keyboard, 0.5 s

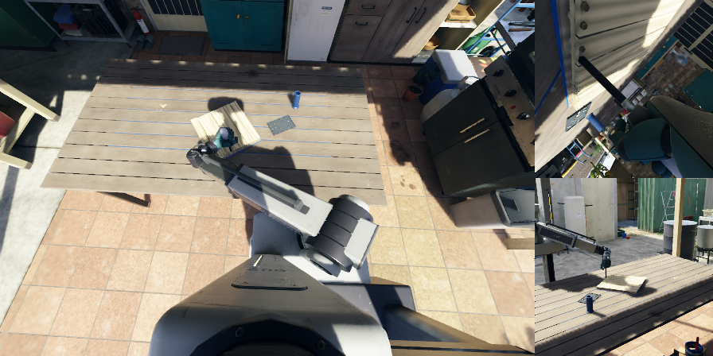R -138 747 510, 97 6 22, -23 21 95, 0, tips 35 65 102, 18 32 75, 5 29 74, -9 26 68, -20 27 69. Base. Camera 884, 0 93 36, 100 0 0

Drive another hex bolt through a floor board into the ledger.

> d1 r1 w2 q1 ring 0 1 0
